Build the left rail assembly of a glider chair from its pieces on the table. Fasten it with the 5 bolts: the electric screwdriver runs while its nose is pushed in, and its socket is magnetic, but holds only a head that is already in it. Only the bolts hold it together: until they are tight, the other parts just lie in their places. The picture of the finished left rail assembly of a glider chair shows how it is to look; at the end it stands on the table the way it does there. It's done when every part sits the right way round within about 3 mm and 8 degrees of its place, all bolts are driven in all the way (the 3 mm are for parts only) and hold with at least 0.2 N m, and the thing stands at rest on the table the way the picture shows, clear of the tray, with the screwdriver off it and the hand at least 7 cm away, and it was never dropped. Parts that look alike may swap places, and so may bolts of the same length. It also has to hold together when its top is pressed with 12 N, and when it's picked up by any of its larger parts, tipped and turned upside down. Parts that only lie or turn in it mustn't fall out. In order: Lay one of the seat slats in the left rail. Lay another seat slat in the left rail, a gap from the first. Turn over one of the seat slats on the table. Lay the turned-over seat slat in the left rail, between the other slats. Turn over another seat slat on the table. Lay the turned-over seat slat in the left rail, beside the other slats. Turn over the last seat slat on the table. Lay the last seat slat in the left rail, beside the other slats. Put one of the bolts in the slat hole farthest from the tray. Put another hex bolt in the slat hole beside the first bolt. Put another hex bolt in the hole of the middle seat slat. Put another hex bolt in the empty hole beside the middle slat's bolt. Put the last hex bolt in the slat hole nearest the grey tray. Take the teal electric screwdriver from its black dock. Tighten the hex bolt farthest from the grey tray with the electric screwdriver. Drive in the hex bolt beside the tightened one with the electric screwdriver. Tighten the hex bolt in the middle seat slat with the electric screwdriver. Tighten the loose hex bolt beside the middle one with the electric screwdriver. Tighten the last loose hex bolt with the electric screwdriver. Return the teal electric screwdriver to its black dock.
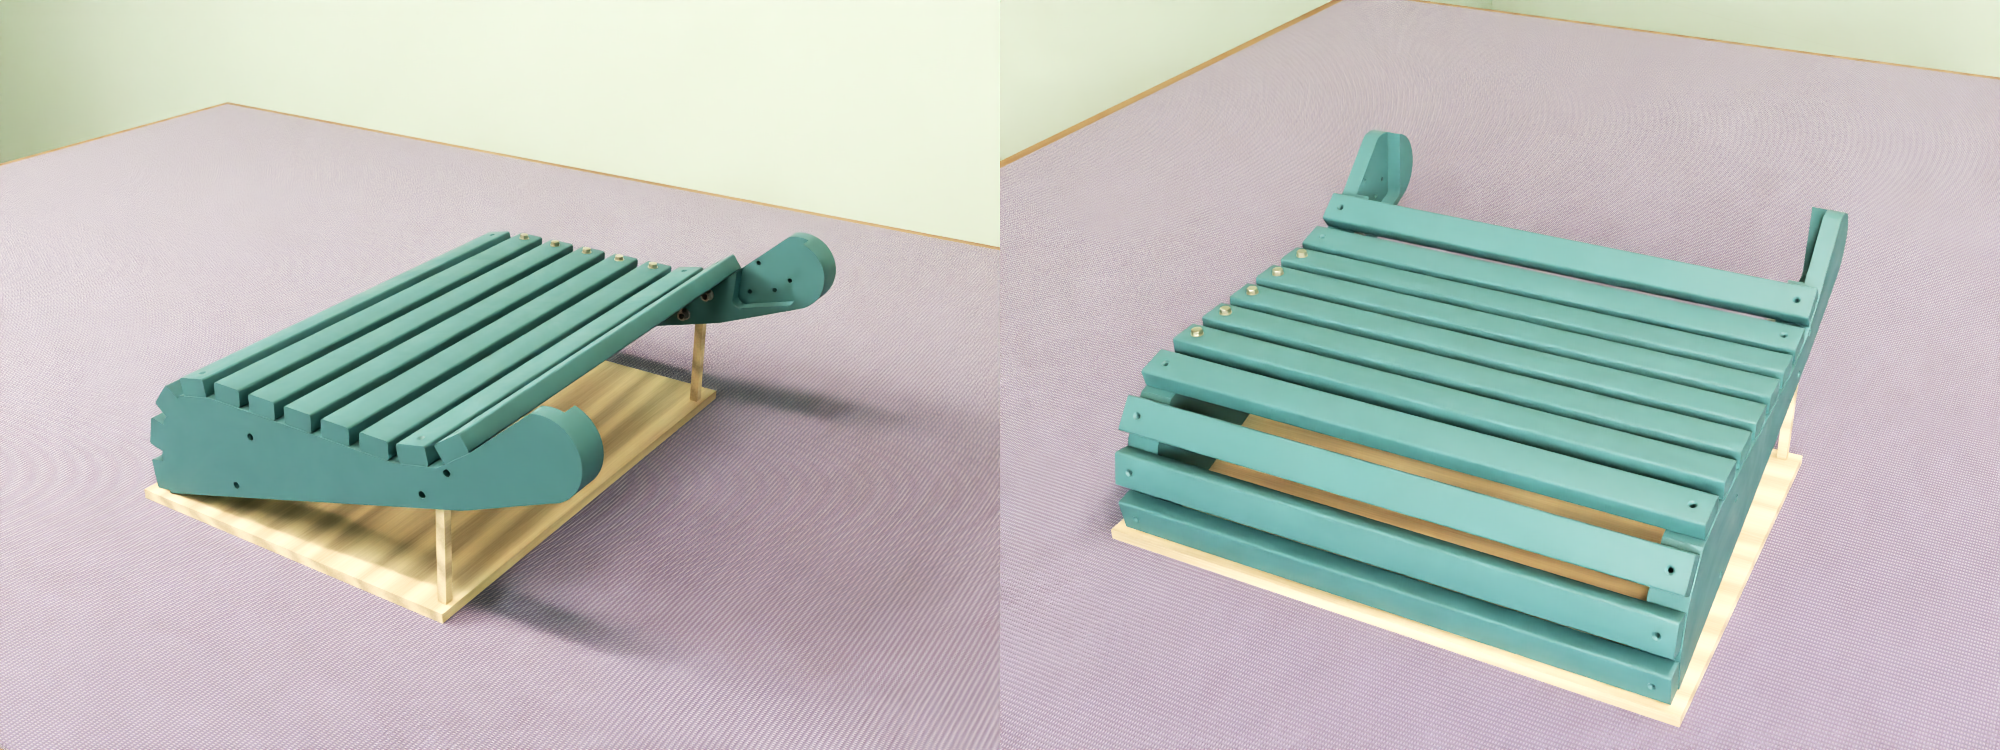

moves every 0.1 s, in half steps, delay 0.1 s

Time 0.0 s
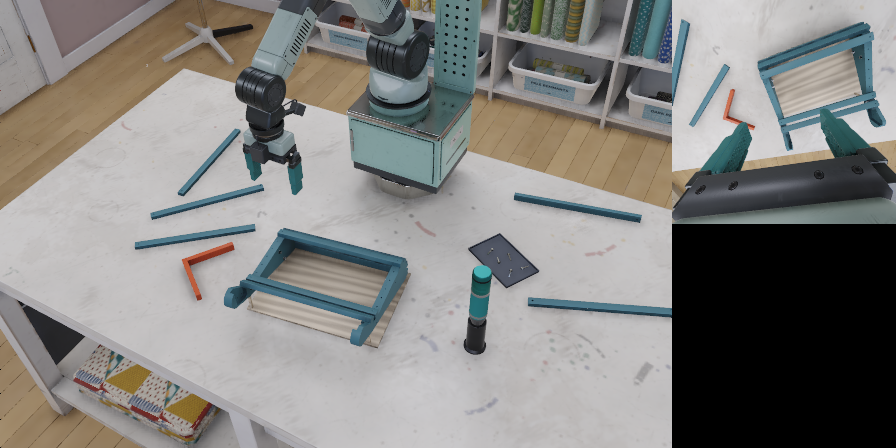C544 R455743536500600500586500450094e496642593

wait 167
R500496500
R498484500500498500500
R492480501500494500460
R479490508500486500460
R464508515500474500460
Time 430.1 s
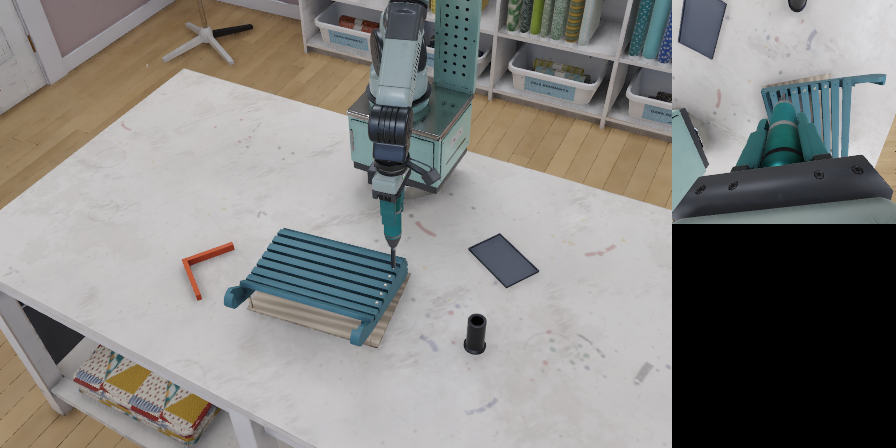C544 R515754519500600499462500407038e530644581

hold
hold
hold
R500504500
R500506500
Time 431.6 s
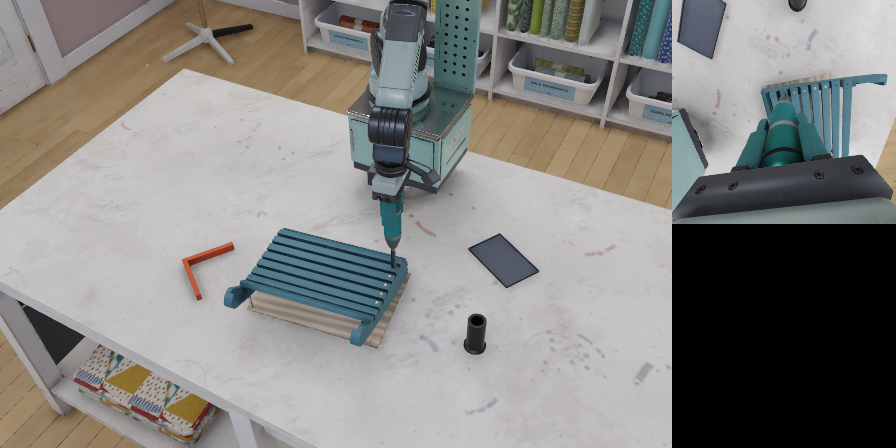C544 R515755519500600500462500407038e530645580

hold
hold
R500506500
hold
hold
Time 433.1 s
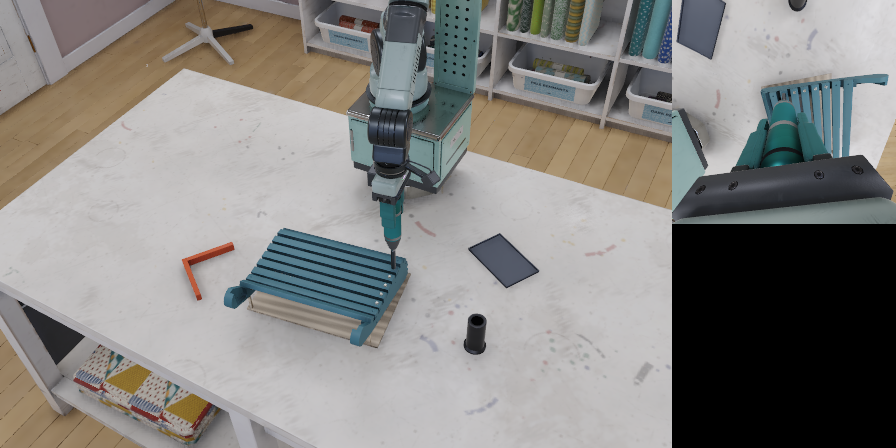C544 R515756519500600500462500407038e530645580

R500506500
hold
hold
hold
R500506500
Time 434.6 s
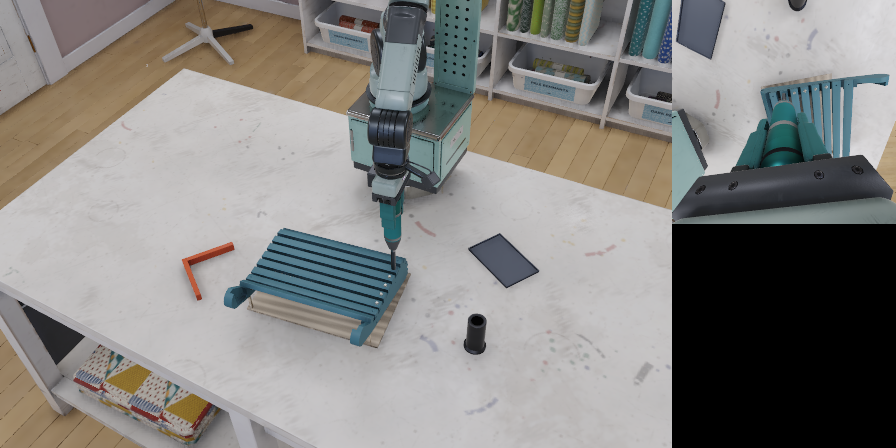C544 R515756519500600500462500407038e530645580

R500506500
hold
hold
hold
hold
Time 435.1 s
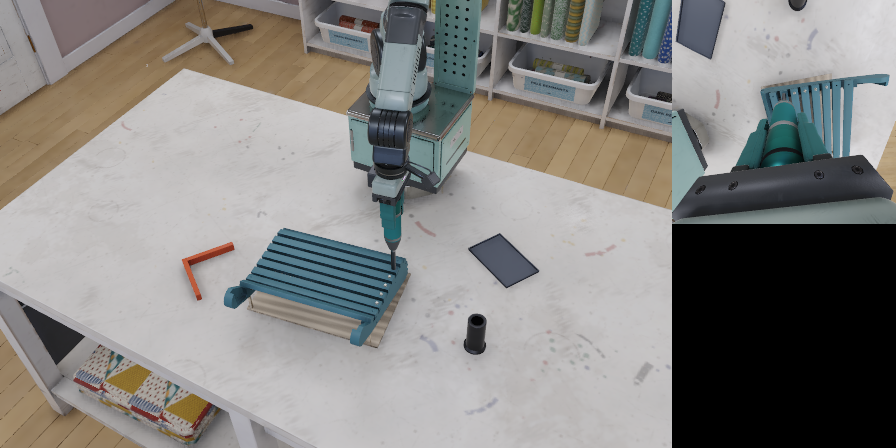C544 R515756519500600500462500407038e530645580

hold
hold
hold
hold
hold
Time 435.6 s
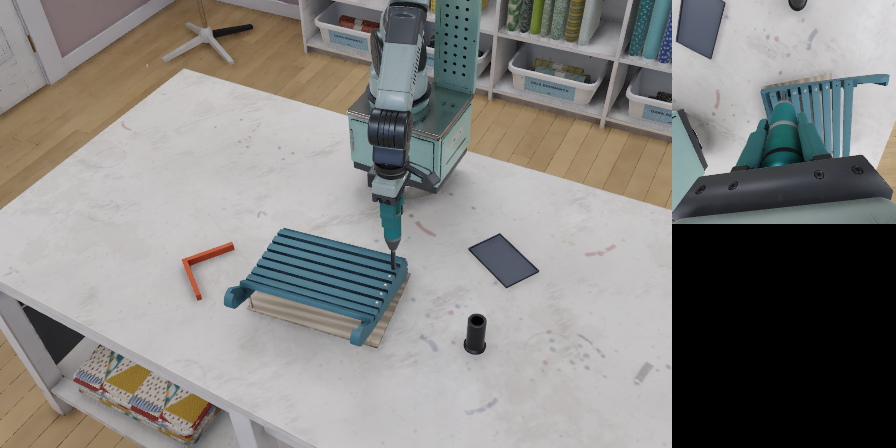C544 R515756519500600500462500407038e530645580

hold
hold
hold
hold
hold
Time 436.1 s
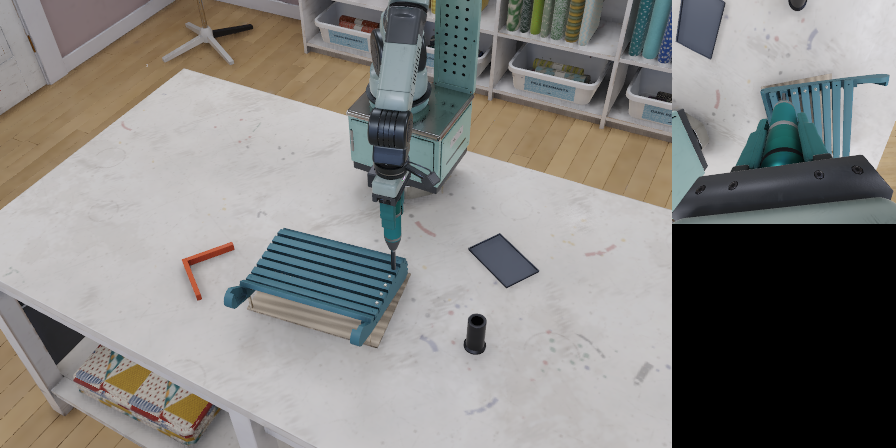C544 R515756519500600500462500407038e530645580

hold
hold
hold
hold
hold
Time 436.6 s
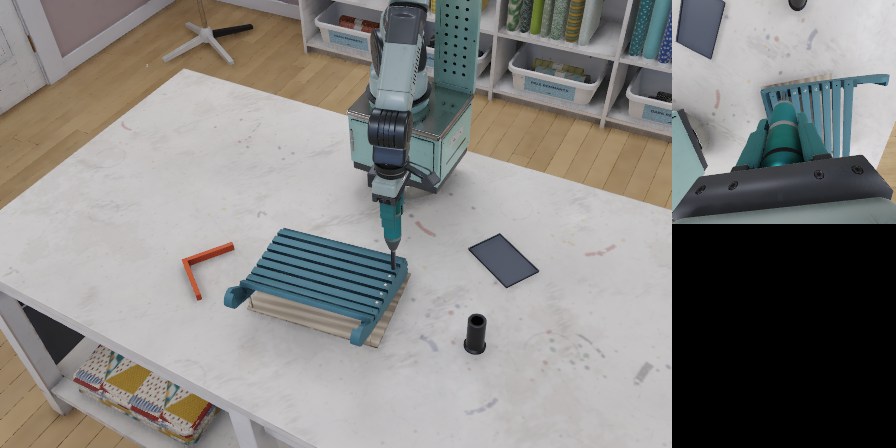C544 R515756519500600500462500407038e530645580

hold
hold
hold
hold
hold
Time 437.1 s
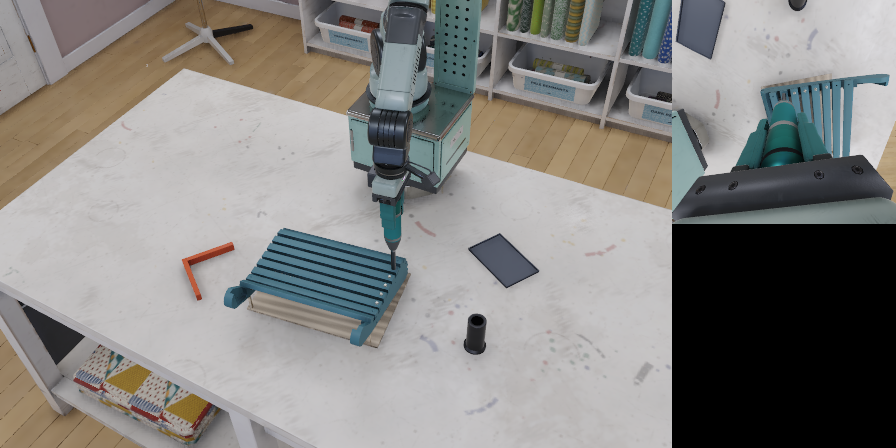C544 R515756519500600500462500407038e530645580

hold
hold
hold
hold
hold
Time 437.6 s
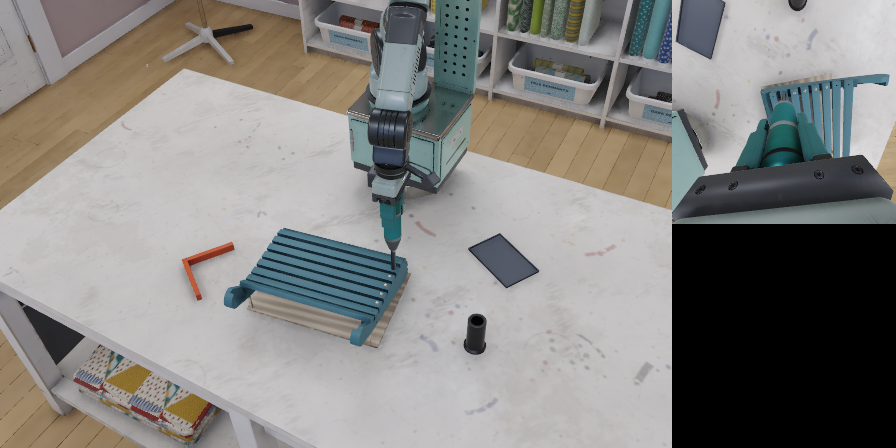C544 R515756519500600500462500407038e530645580

hold
hold
hold
hold
hold
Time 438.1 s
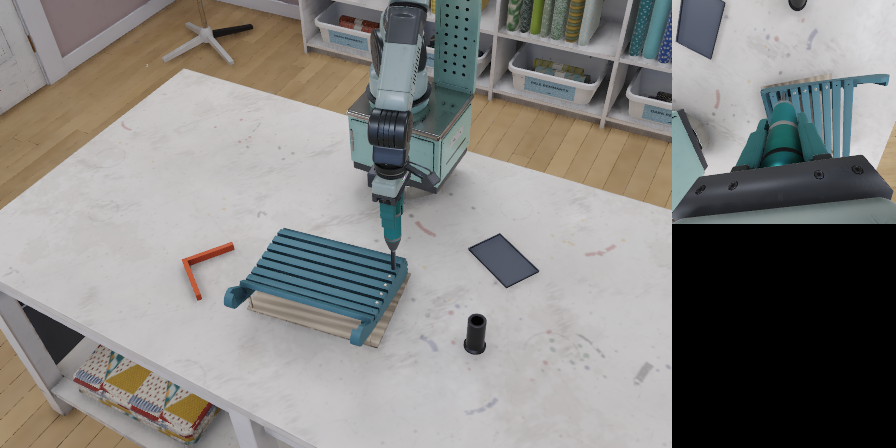C544 R515756519500600500462500407038e530645580

hold
hold
hold
hold
hold
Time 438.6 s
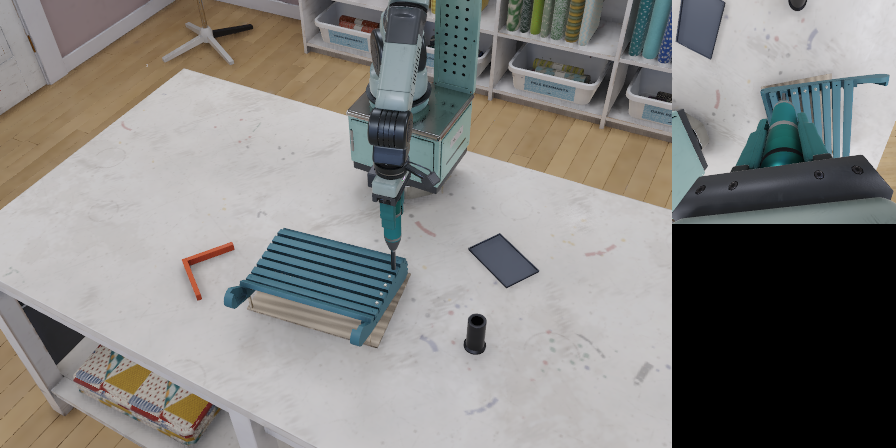C544 R515756519500600500462500407038e530645580

hold
hold
hold
hold
hold
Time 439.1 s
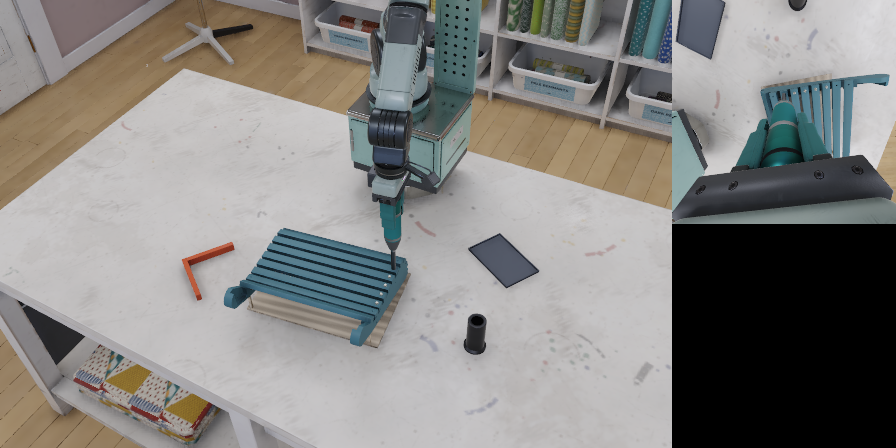C544 R515756519500600500462500407038e530645580

hold
hold
hold
hold
hold
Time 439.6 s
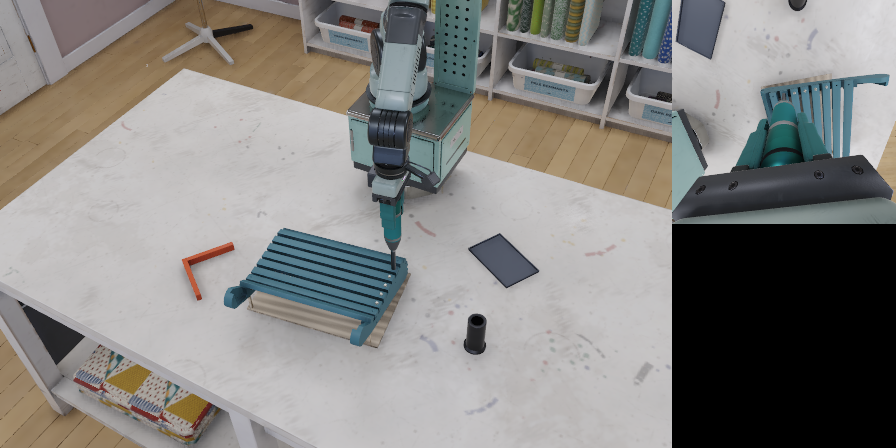C544 R515756519500600500462500407038e530645580

hold
hold
hold
hold
hold
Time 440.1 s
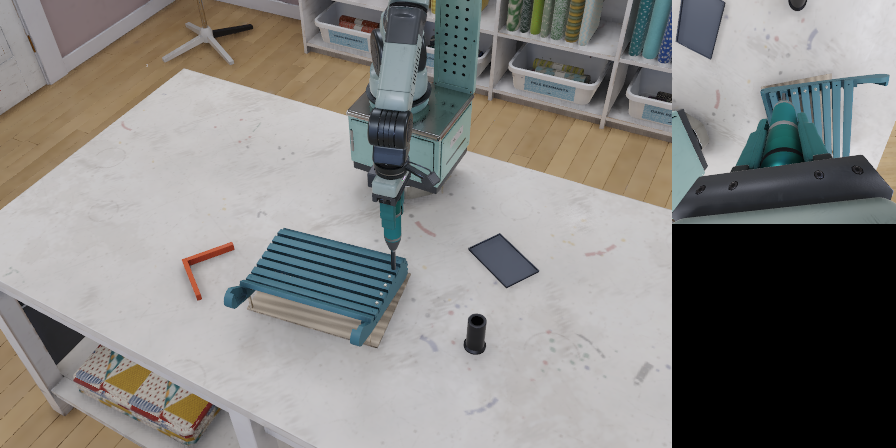C544 R515756519500600500462500407038e530645580

R502496500
R502482500
R514470487500496500500
R531462470500492500500
R554468452500488500500
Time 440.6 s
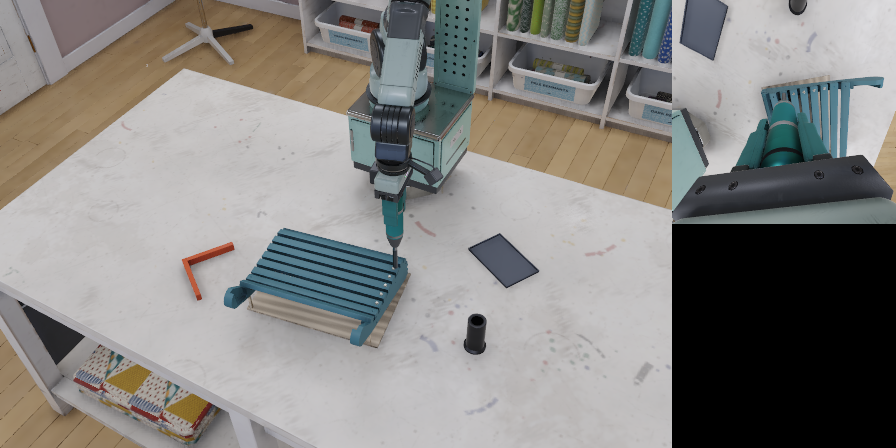C544 R517753517500600500464500407038e531644581

R574484434500484500500
R584494426500480500500
R588498423498478500500
R586496424498480498500
R586498424500480498500
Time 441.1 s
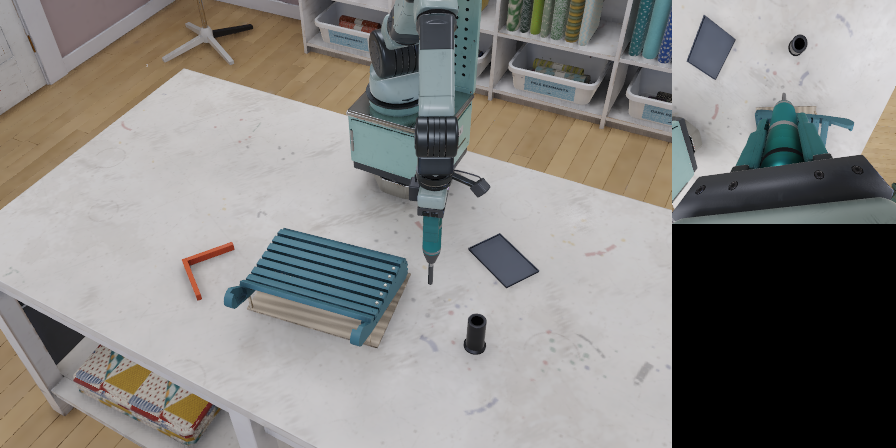C544 R537750500500600500479500402038e538651573

R581498429500482500500
R579498433498482500500
R562508446498486500500
R536524465500490500500
R517544483
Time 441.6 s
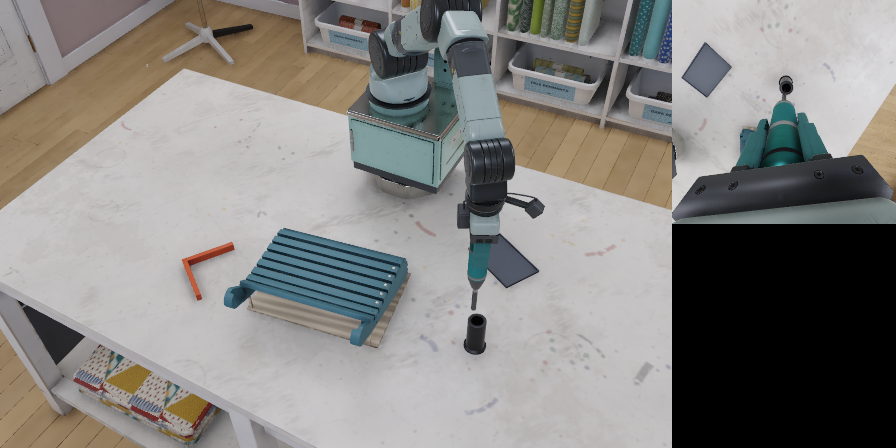C544 R556751483500600500494500400038e546665561

R505560495
R500574500
R500576500
R500564500
R500548500
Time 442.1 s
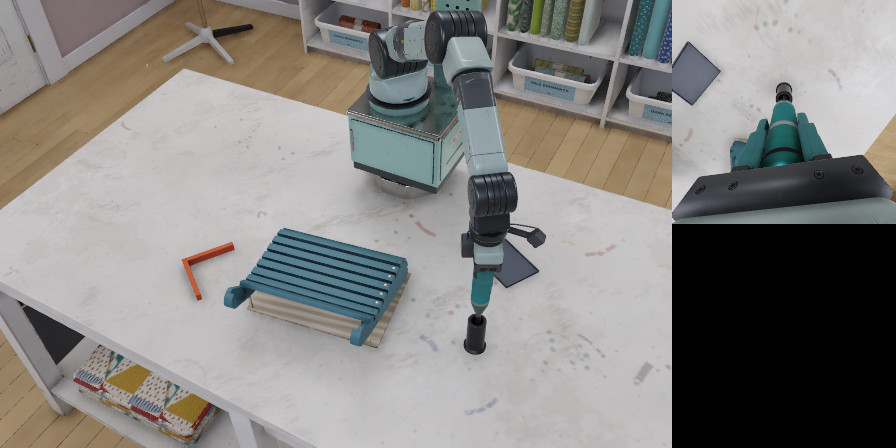C544 R557770482500600500495500400038e548675554

R500534500
R500524500
R500516500
R500508500
R500504500
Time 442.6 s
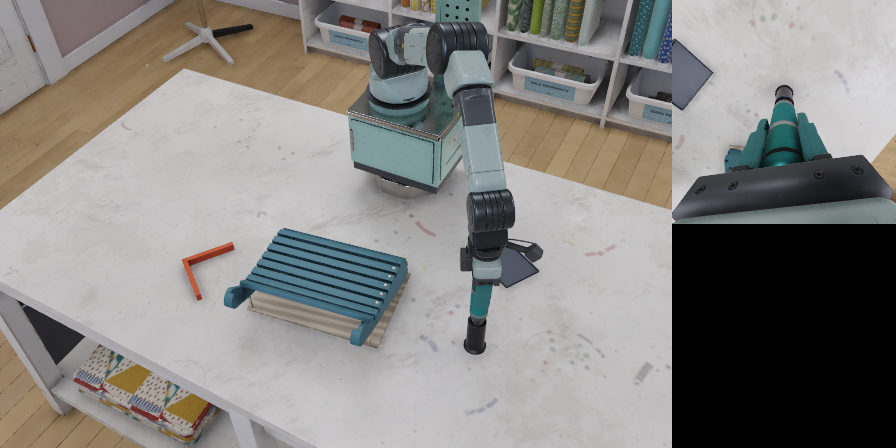C544 R557777482500600500495500400038e549678553

R500502500
hold
R502500500500500498500
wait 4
R502502500500500498525
hold
hold
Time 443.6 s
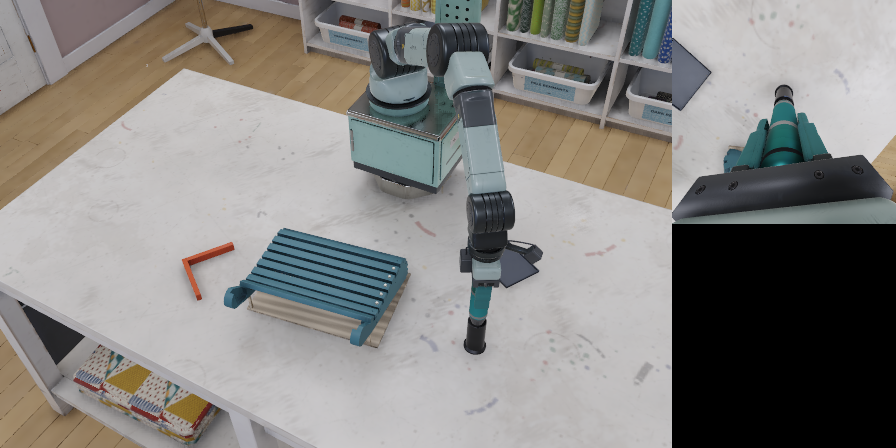C544 R557777482500600500495500400041e549678552

hold
hold
hold
R498494500
R498482500
R498460500
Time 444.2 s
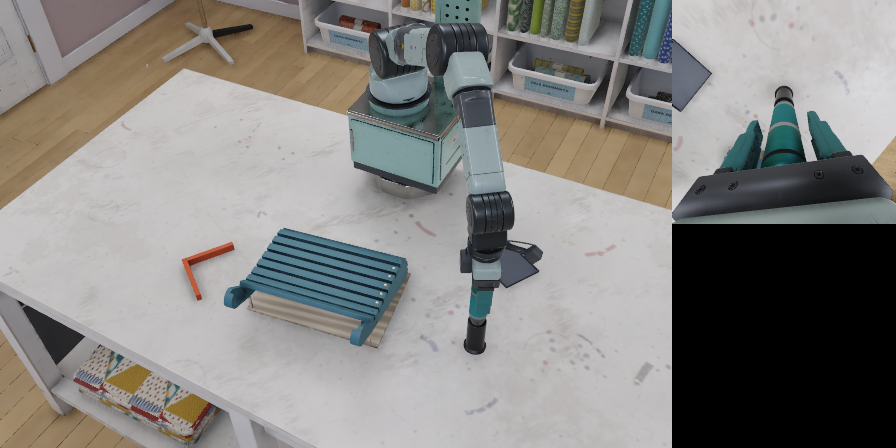C544 R557777482500600500495500400063e548677553

R500436500
R500416500
R500408498
R500416500
R500440500
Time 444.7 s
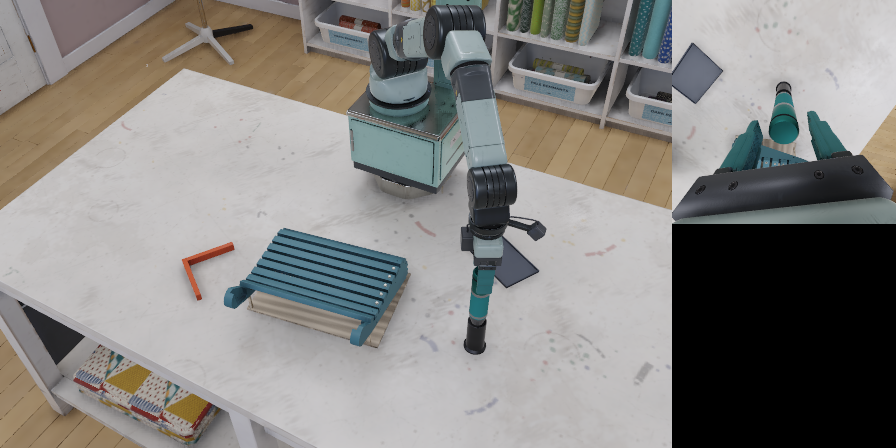C544 R557758482500600499495499400063e547669558

R500462502
hold
hold
R500502500
hold
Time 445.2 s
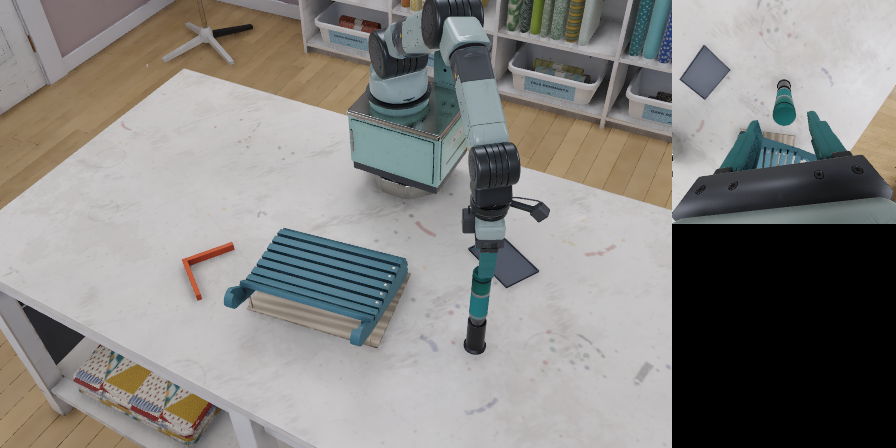C544 R557751482500600500495500400063e546667559

hold
hold
hold
hold
hold
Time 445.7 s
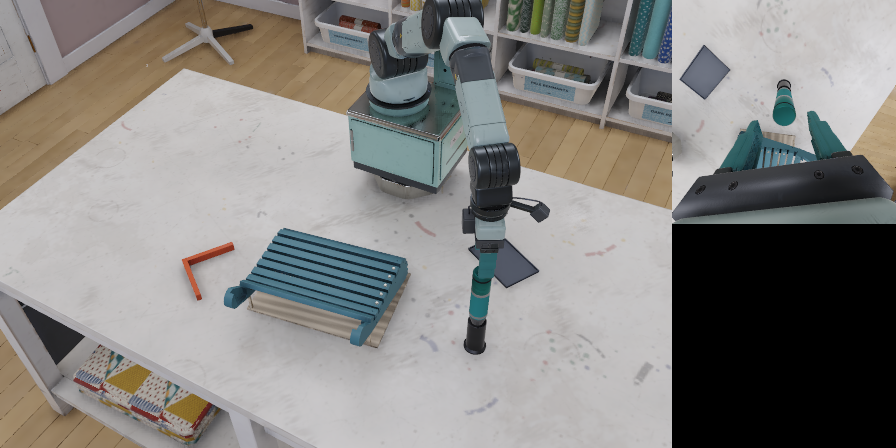C544 R557751482500600500495500400063e546667559

hold
hold
hold
hold
hold
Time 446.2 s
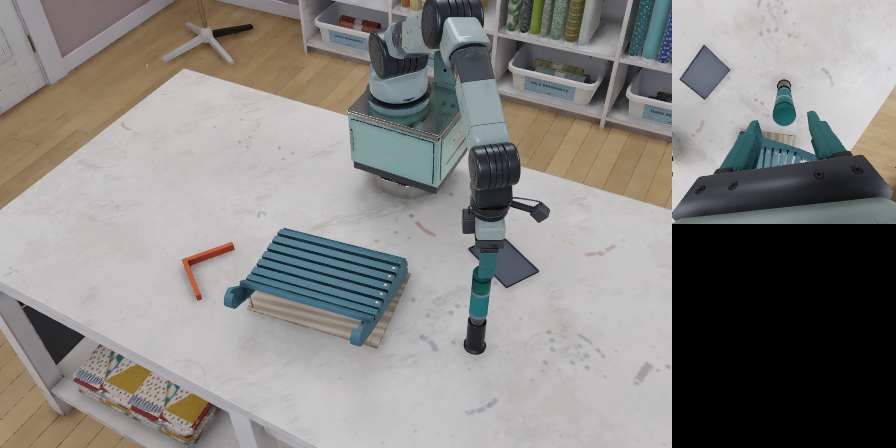C544 R557751482500600500495500400063e546667559

done
